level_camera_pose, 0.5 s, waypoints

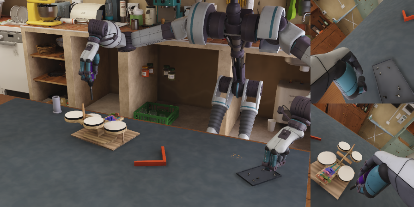R -315 537 1715, 0 100 0, -43 0 -90, 25, tips 22 37 153, 33 80 154, 9 83 153. L 444 717 1159, 0 100 0, 78 0 63, 0, tips 24 -44 134, 27 -72 136, 9 -54 93. Base. Camera 1547, 0 37 93, 100 0 0
R421634679500600500457500410025t500500500i500500500m500500500 L611679540500600500578500563000t500500500i500500500m500500500 B500500500

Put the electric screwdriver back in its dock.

R382634705500600501417500445010t500526491i499491498m499483493
